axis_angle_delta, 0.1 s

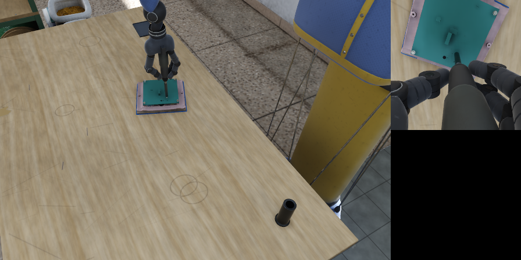R 534 -429 927, -4 0 -100, -99 10 4, 19, tips 0 -18 176, 15 26 177, -15 22 178. Base. Camera 912 480 1696, -33 -57 -75, -87 49 1

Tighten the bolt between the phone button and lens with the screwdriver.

position: -0.1 -0.2 -0.1; rotation: -0.44 0.50 -0.75 0.1; gripper: 0.5; thumb: 0.0 2.1 -1.0; index: 0.0 -0.9 -0.4; middle: 0.0 -1.9 -0.6
base: 0.0 0.0 0.0
